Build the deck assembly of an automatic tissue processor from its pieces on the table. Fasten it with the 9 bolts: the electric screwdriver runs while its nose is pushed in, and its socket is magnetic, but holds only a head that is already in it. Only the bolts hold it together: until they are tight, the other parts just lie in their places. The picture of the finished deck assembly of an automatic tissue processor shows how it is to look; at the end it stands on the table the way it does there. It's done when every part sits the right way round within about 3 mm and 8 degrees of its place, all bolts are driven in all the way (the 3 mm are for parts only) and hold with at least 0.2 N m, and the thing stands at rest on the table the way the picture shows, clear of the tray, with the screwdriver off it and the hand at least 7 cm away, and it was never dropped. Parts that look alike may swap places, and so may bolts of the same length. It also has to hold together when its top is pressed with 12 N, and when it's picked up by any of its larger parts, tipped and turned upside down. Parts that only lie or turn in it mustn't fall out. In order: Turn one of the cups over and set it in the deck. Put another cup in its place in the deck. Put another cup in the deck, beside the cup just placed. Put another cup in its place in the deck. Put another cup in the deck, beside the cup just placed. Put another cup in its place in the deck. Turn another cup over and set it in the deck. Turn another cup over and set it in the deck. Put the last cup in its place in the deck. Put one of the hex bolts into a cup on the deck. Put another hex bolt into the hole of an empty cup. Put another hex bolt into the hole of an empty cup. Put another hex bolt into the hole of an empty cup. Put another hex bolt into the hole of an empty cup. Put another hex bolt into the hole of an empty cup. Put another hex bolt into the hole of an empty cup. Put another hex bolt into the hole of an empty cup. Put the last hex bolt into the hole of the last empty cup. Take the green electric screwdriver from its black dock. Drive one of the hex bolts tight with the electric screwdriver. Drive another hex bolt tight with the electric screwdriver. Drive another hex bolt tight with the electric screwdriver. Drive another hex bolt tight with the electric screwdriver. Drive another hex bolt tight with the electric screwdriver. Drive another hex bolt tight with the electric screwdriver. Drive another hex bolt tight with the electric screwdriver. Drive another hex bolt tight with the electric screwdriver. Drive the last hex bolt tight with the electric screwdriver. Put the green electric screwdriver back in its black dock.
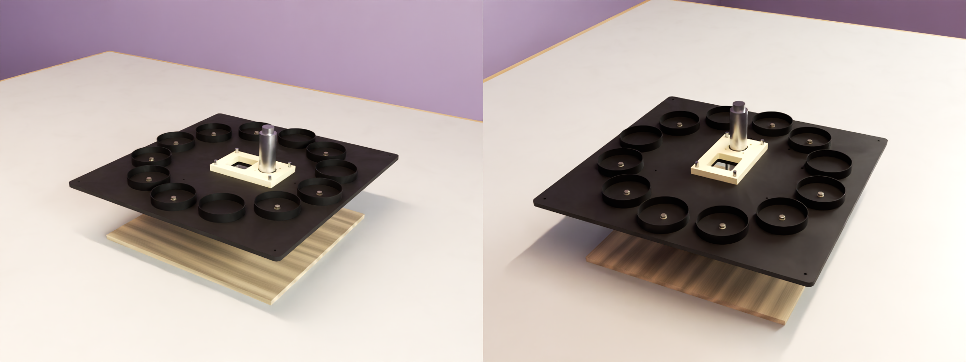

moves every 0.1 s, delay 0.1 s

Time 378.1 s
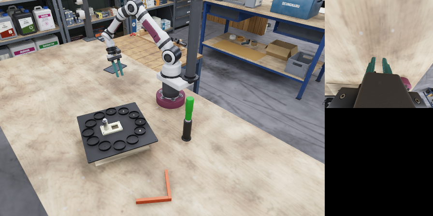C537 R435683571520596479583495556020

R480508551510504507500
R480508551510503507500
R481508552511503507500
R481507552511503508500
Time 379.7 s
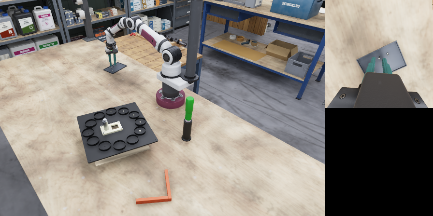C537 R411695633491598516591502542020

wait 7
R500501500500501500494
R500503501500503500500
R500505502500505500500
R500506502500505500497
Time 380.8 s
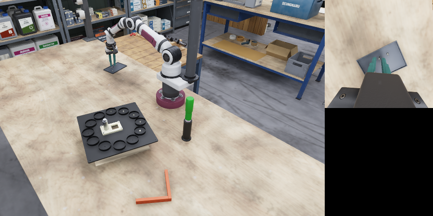C537 R411696633491598516592502540014

R500507502500503500500
R500506501
R500504499
R501503497
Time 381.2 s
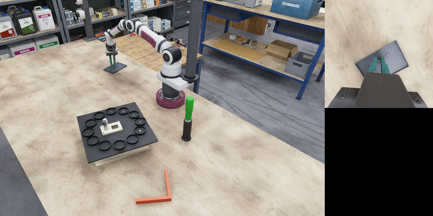C537 R411698634492598517594502535011

R502501496
R502500495
R501501496
hold
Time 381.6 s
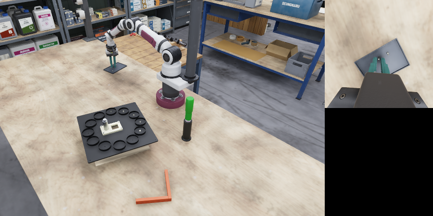C537 R412699632492598517594502535011

hold
R500502500
R500502500500500500497
R500502500500500500504
hold
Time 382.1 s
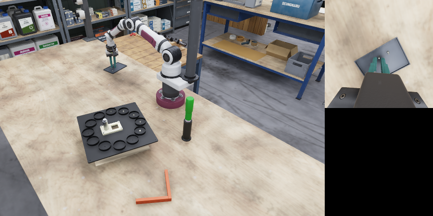C537 R412699632492598517594502535007

R500502500500500500504
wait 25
R500501500
hold
R500498499
R501494497
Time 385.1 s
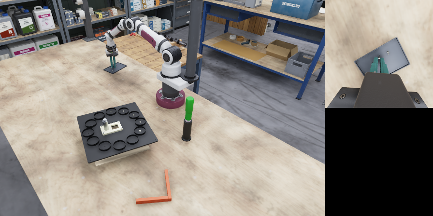C537 R412699632492598517594502535006

R501490489498500499500
R500488476495499497500
R501488464493499496500
R501490455492499496500
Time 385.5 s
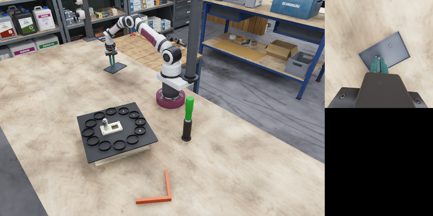C537 R412695625494599513593501536006

R501491449491498495500
R502491448490498495500
R503491448489499495500
R502490447489499495500
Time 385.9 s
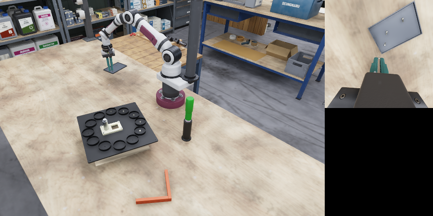C537 R413691603500600501592499538006

R501489446490498495500
R501490445490498495500
R501492445489498495500
R502493447489498495500
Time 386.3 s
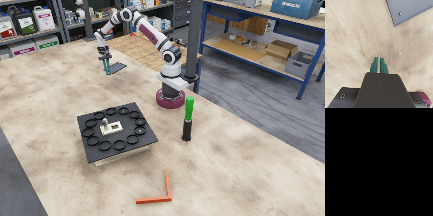C537 R414686580507599488591498541006

R502492448490499495500
R502491448490499495500
R502491447489498495500
R501490446489498495500
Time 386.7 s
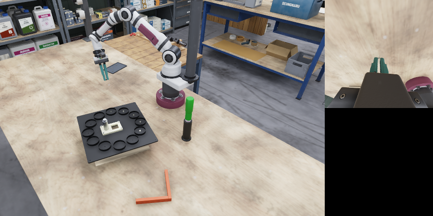C537 R415683558515596475590497543006

R501491447490499495500
R501491447490499496500
R501491446489498496500
R500491447489498495500
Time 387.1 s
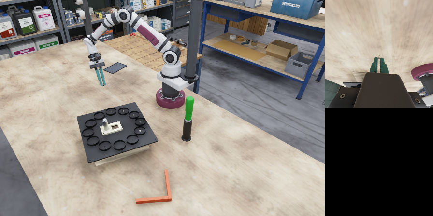C537 R416679535522590463589497546006

R500490448490499495500
R501490448490499496500
R501491447490499496500
R501492446489499495500
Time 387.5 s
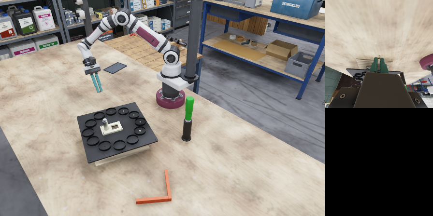C537 R416676516528584453588497548006

R502492447489499495500
R502492448490499496500
R502491448490499496500
R502491447490499496500
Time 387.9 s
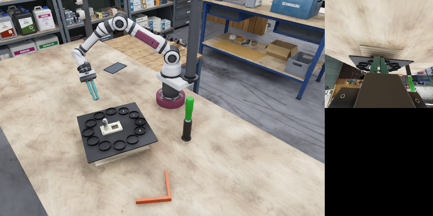C537 R418672490536573442586498551006

R502491447490499496500
R502492448489499495500
R501493448489499495500
R500496447490499496500
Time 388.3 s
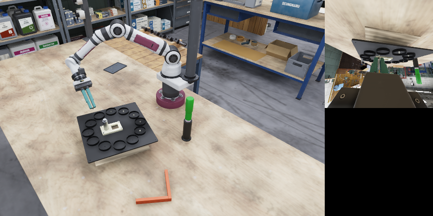C537 R419668468543562434584499553006

R501499446490499496500
R503503447490499496500
R503507454491500496500
R502512465493501497500
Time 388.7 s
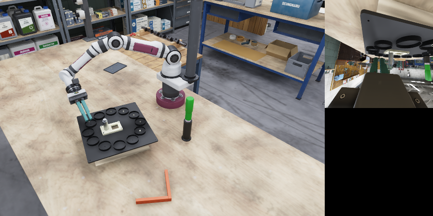C537 R420669445549550428583500556006

R500513478495501499500
R499510490
R498506497
R499503499
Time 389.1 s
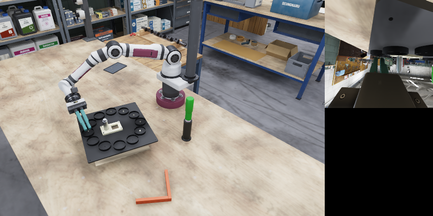C537 R420673437549545425583502556006

hold
hold
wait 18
R499501500501500499500
R499502500
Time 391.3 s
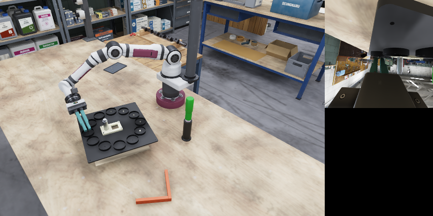C537 R420674437549545425583502556006

R500502500501500500500
R500502500
R500502500
R500502500
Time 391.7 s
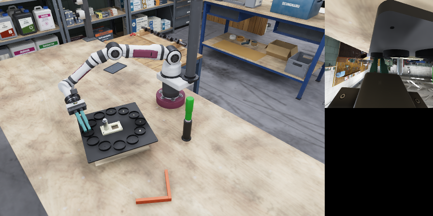C537 R420675437549545426583501556006

hold
hold
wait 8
R500501500499500501500
R500501500499500502500
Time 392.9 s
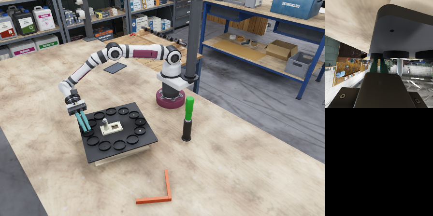C537 R420675437549545426583501556006

hold
hold
R500501500
hold
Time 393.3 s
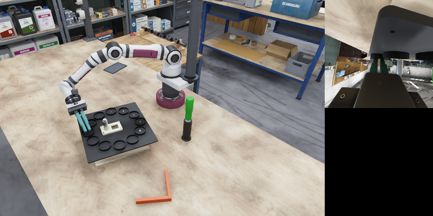C537 R420675437548546425583503556006

R500501500
R500502500
R500502500500500501500
R500501500501500502500
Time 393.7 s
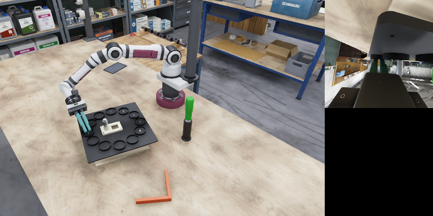C537 R420676437548546425583503556006

hold
R500501500
R500502500
R500502500
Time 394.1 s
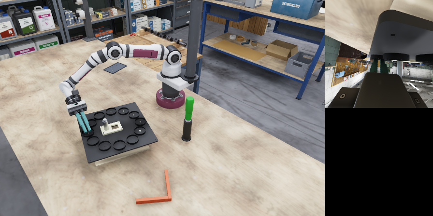C537 R420676437548547426583504556006

hold
R500501500
hold
hold
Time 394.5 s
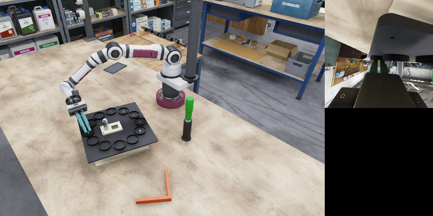C537 R420677437548547426583503556006

hold
hold
hold
hold
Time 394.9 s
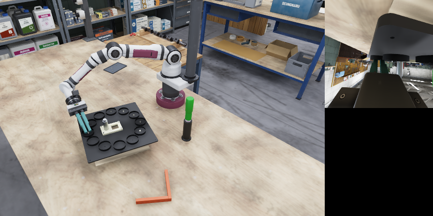C537 R420677437548547426583504556006

hold
hold
hold
hold
hold
